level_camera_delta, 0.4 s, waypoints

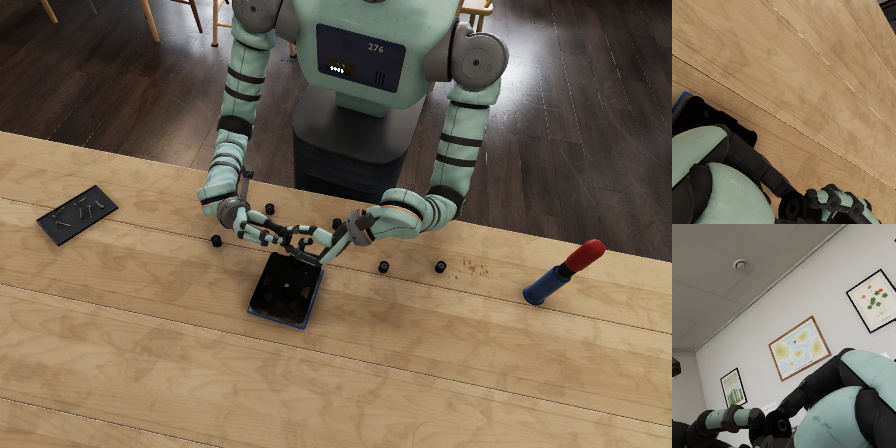R -52 594 354, 95 1 -32, -26 -57 -78, 4, tips 14 28 104, 13 53 105, 5 38 53. L -42 595 349, -96 -1 28, 16 -82 55, 7, tips 13 -24 105, 13 -50 106, 5 -37 62. Base. Camera 1554, 6 84 54, 100 -7 0

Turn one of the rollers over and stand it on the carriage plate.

R500500500500500500496t500507498i501493498m500500500 L500500500500500500493t501490497i501509497m500500493 B500500500
